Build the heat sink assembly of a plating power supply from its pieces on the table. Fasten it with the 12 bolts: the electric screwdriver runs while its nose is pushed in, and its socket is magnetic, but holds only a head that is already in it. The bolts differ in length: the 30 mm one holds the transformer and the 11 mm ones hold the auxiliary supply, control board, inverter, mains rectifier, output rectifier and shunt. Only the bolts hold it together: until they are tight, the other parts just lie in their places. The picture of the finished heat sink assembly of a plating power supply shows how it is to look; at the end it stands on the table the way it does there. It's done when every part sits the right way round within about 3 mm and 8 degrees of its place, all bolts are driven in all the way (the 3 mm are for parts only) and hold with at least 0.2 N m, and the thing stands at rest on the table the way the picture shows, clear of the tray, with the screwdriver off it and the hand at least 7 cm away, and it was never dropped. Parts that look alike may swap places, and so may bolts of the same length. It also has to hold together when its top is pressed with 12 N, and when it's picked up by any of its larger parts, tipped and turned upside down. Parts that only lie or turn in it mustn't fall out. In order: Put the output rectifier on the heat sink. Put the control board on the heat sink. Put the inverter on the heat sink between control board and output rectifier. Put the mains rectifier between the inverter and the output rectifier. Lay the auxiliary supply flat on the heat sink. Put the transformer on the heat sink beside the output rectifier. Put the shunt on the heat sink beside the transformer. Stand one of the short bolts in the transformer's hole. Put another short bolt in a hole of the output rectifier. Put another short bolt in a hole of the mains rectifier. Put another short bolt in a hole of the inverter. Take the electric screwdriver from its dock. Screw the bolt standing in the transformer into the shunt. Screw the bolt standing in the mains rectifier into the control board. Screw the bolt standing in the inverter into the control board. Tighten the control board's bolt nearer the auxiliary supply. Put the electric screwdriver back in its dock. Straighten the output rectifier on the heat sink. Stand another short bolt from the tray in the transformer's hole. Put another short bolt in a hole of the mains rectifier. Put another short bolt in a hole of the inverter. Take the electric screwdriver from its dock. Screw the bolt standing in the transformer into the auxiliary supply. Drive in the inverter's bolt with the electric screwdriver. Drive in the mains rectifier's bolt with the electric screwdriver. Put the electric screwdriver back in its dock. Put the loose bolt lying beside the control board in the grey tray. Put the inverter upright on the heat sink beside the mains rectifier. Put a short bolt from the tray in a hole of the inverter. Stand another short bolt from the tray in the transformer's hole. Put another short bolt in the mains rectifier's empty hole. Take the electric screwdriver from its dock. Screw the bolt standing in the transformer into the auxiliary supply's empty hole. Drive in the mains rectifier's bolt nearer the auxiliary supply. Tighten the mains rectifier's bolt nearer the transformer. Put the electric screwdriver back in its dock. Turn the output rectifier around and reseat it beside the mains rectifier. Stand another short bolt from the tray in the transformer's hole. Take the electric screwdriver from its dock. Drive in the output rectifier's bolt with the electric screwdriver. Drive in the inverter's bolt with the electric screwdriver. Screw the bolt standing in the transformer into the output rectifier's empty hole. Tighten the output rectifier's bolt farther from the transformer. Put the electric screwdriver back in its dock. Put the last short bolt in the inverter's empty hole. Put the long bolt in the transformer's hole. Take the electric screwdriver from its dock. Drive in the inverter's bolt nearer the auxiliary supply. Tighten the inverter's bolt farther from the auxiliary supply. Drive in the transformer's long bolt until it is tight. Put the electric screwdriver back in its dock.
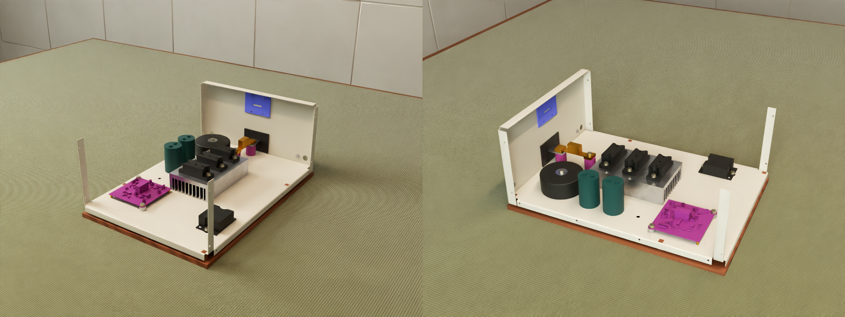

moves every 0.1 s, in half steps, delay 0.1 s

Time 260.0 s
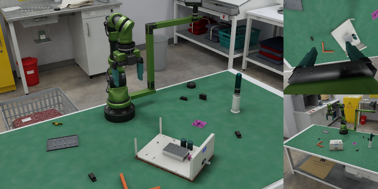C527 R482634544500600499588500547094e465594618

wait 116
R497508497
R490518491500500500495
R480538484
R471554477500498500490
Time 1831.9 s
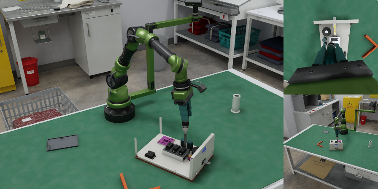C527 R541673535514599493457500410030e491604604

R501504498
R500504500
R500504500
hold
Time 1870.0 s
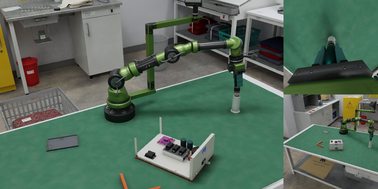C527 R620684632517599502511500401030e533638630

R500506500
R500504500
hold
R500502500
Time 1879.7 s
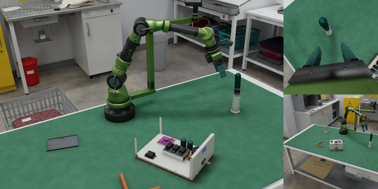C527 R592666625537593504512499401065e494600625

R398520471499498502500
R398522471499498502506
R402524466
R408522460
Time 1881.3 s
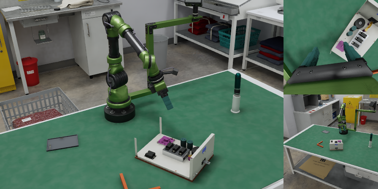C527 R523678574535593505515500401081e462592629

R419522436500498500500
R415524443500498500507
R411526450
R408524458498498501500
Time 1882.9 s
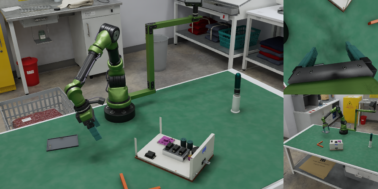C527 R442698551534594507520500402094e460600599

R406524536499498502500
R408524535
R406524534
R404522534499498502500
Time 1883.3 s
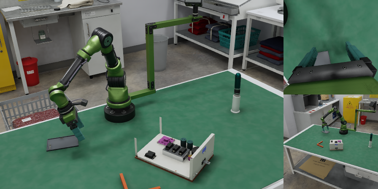C527 R422703559533594507521499402094e452603593

R407520533
R412518530
R428514524502498501500
R453508517
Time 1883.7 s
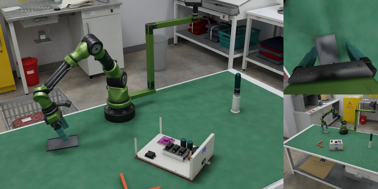C527 R402708566533594507522499402094e441609588

R474504511
R490502505499500502500
hold
hold
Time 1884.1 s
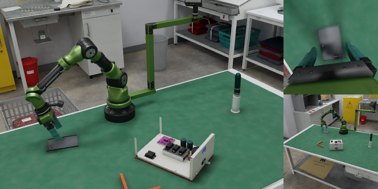C527 R395709569533594508523500403094e437612587

hold
hold
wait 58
R500500500500496500500
R499502502498492501490
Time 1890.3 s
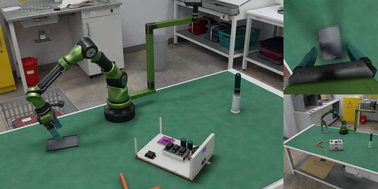C527 R396709569532594508523500403094e437611587

R498504506495484503500
R497506510494476505481
R497508510494470507500
R497508510493468508473
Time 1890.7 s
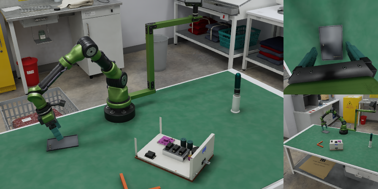C527 R395710570529595509536498407088e437611588

R498506512491466508500
R498506512491466508491
R497508511491466508500
R497508511493466508491
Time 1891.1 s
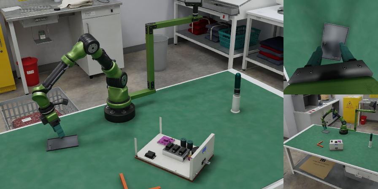C527 R395711572521597509559495419058e439608591

R497506511493466508500
R499506510494466507491
R497506510492466506500
R497508511491466508500
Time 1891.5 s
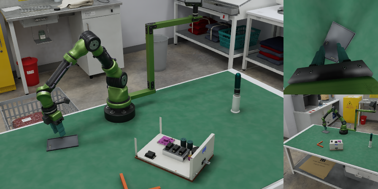C527 R394713575513599508577495437040e440606594

R497508511491466508500e510492509
R497506510491466508500
R499506510494466507500e510494507
R499508510494468507500
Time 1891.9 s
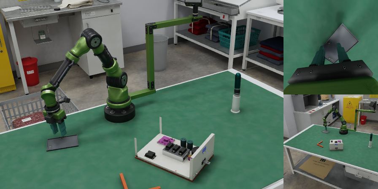C527 R393715577506600504591496459040e441604597

R500506508494470507500
R500506508494472507500
R500504506494478505500e505496506
R499502504495486503500
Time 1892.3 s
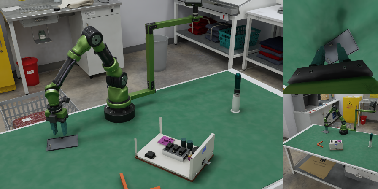C527 R393716579501600500598499480040e442602599

hold
R500500500499498502500
hold
hold
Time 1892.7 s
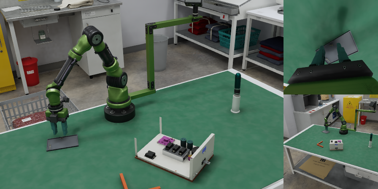C527 R393716579499600499599501485040e443602600

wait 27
R500500500500500500495
hold
R500500500500500500495
R500500500500500500495
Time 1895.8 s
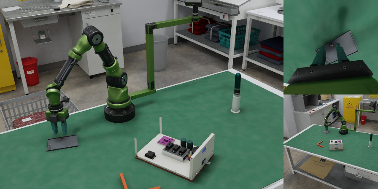C527 R393716579499600499599501485035e443602600

hold
R500500500500500500495
hold
R500500500500500500495
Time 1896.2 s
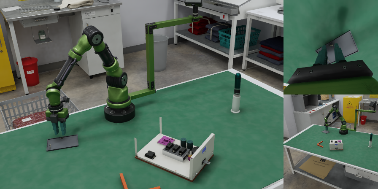C527 R393716579499600499599501485026e443602600

hold
R500500500500500500495
hold
R500500500500500500495
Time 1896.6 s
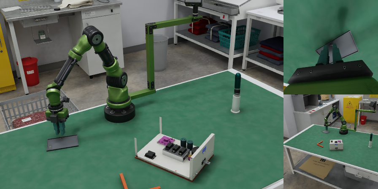C527 R393716579499600499599501485016e443602600

hold
R500500500500500500497
hold
R500500500500500500497
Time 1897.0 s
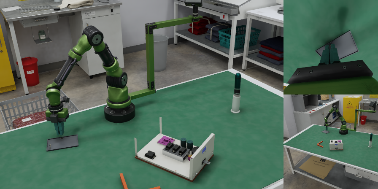C527 R393716579499600499599501485006e443602600

hold
hold
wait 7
R499504502
R499510502501500498500
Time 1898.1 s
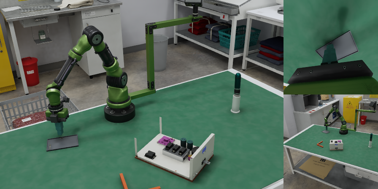C527 R393716579499600499599501485000e443602600

R499516502
R500518500
R500516500502500501500
R500510500
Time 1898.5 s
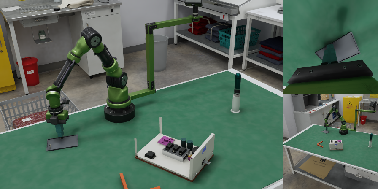C527 R393720580500600499599500485000e441603598

R500504500500500500500
hold
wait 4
R500502500
R500504500
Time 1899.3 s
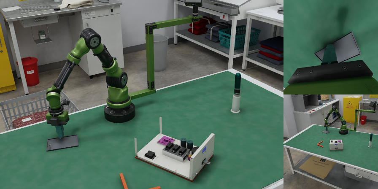C527 R393720580500600500599500484000e440604597

hold
hold
R500502500
hold
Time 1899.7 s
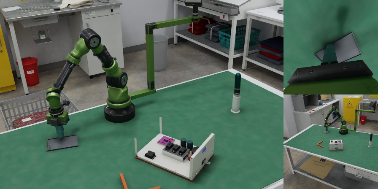C527 R393721580500600500599500484000e440604597

R499500498
R498500493
R498500491
R499500489
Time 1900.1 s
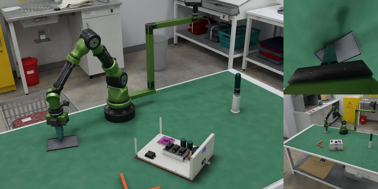C527 R393721579500600500599500484000e440604596

R499502489
R499502489
R499502489
R499502489
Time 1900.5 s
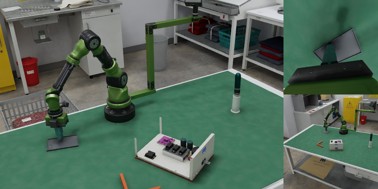C527 R392721576500600500599500484000e440605595

R498502491
R498502493
R500502494
hold
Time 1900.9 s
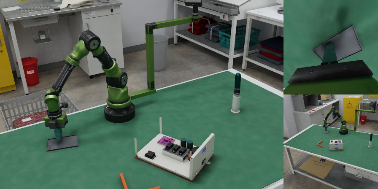C527 R392721575500600500599500484000e440606594

R501502498
hold
hold
hold
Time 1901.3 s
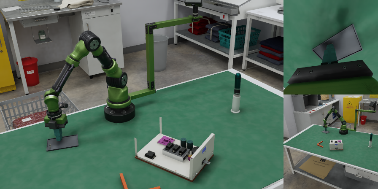C527 R392721574500600500599500484000e440606594

Re488498511
hold
R500498500
R500492500e509498498
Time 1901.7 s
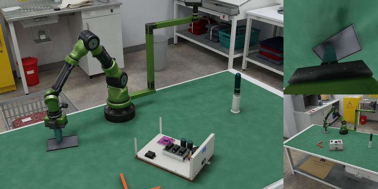C527 R392721574500600500599500484000e438605595

R499486502
R500480500
R500476500
R500478500
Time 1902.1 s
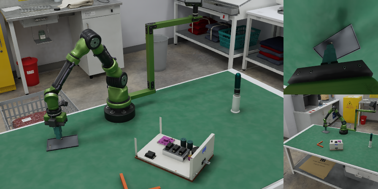C527 R392718574500600500599500484000e440604596

R500484500
R500492500
R500496500
hold
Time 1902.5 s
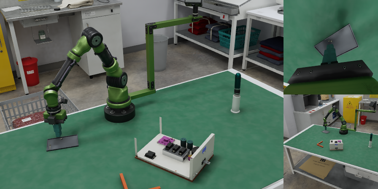C527 R392715574500600500599500484000e442603598

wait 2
R500500500500500500540
R500500500500500500540
R500500500500500500540
R500500500500500500540
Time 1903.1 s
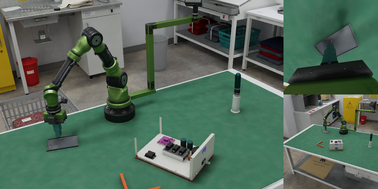C527 R392715574500600500599500484006e442603598

R500500500500500500540
R500500500500500500532
hold
hold
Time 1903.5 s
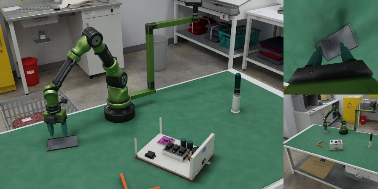C527 R392715574500600500599500484060e442603598

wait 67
R500500500500500500495
R500502500504496499500
R501502502506492500500
R503500503513484500505
R505500506517478499496
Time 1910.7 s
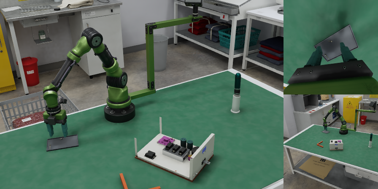C527 R392715574500600502599500487055e442603597

R503500505521474500500
R502500507523474501495
R505500506523472501500
R505498506522472503495e519512472
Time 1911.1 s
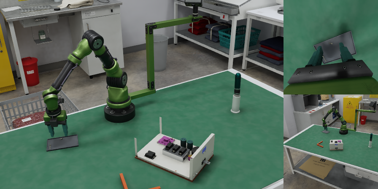C527 R393715576499599517600500505052e443605593

R503498505524472505495
R501498504524472505495
R500500506521472506494
R500500506520472508495
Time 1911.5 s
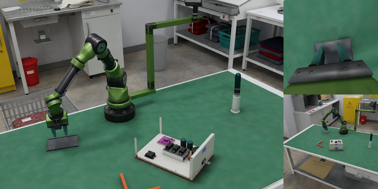C527 R393715577491594532597500526042e447608587

R501498504522472509496
R501498502522472509495
R501498502520472510496
R501498502519472512495
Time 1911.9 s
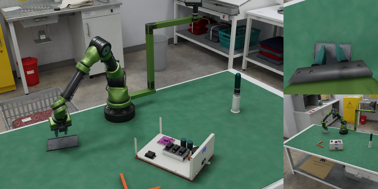C527 R394714577477587543589500546032e453610583

R499498502519472514500
R500496500519472514497
R499496502519472514500
R498496499516472515500
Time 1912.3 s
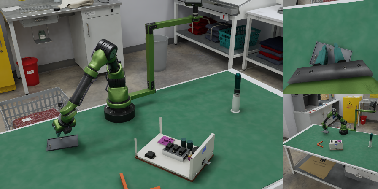C527 R394714578460578549577500563024e460612580

R498496499516472517500
R501496498516472517500
R501496498514472517500
R501496498513472519500
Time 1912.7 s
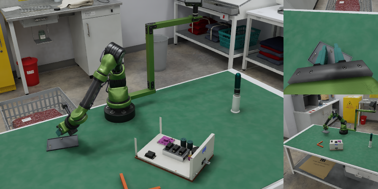C527 R394713577441566547562500578024e469615577

R499496498513472521500
R499496496511472520500
R501500498509476519500
R501506498507478517500
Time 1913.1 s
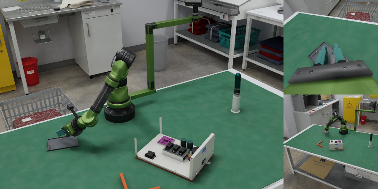C527 R394712577424552538545500589024e481621575

R501516498507484512500
R501520498504490507500
R500520500
R500516500
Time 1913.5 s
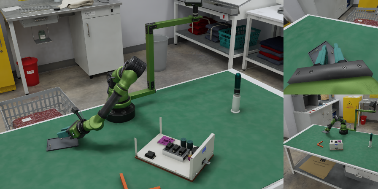C527 R394715576415543530533500594024e490630571

hold
hold
R500500500
hold
hold
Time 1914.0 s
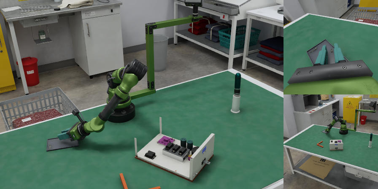C527 R394717576415543530533500594024e490632570

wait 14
R500500500500500500495
hold
hold
hold
R500500500500500500505
R500500500500500500505
R500500500500500500505
